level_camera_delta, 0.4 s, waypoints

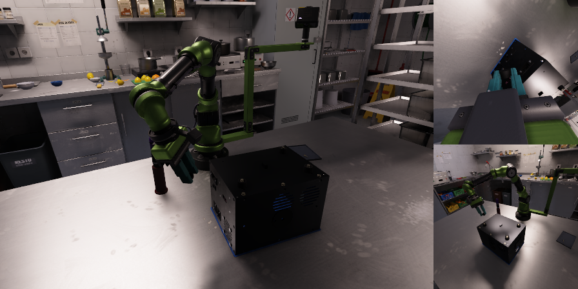R -82 331 540, 31 93 18, 36 -29 89, 24. Camera 524, -1 42 91, 100 3 0

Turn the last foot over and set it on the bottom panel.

R540470540478490448477
